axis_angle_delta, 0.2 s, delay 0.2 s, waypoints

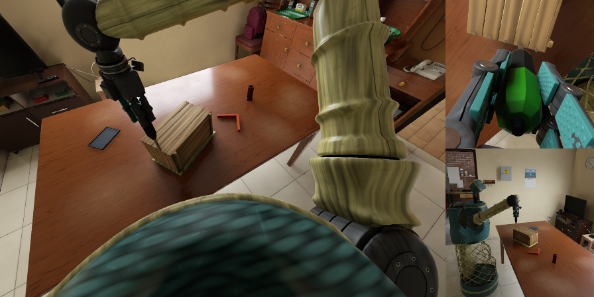R 547 119 340, 1 1 -100, -75 -66 -1, 31. Base. Head -17 54. Camera 120 -21 676, 56 -17 -81, -28 -96 0

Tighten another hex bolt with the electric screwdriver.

position: 0.0 0.0 -0.6; rotation: 0.46 -0.80 -0.40 0.1; gripper: 2.2
base: 0.0 0.0 0.0
